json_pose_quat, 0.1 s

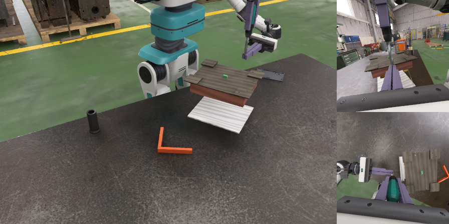R 450 -2 354, 2 0 -100, 0 -100 0, 27. L 448 9 212, 0 -99 -15, -100 0 0, 2. Base. Camera 1045 -1125 802, -56 58 -59, 72 69 0
{"right": {"position": [0.450, -0.002, 0.354], "rotation": [0.000, -1.000, -0.001, -0.011], "gripper": 0.027}, "left": {"position": [0.448, 0.009, 0.212], "rotation": [0.462, 0.536, -0.536, 0.460], "gripper": 0.002}, "base": [0.000, 0.000, 0.000]}

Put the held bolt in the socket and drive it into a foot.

{"right": {"position": [0.449, -0.002, 0.349], "rotation": [-0.003, -1.000, -0.001, -0.014], "gripper": 0.000}, "left": {"position": [0.448, 0.008, 0.215], "rotation": [0.465, 0.533, -0.534, 0.463], "gripper": 0.000}}
